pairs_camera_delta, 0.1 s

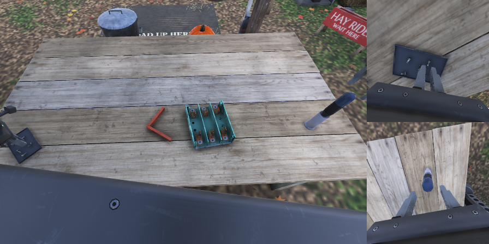R 596 -113 562, 0 50 87, 13 86 -49, 60. L -680 84 696, 0 50 87, 77 56 -32, 13. Base. Head 7 60. Camera 692, 0 -50 -87

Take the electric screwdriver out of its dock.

R: position x=+0 y=+0 z=+0 rotation rx=+0.0 ry=-0.1 rz=-0.1 | L: position x=+0 y=+0 z=+0 rotation rx=+0.0 ry=+0.0 rz=+0.0 | base forward=+0 left=+0 turn_left=+0.0
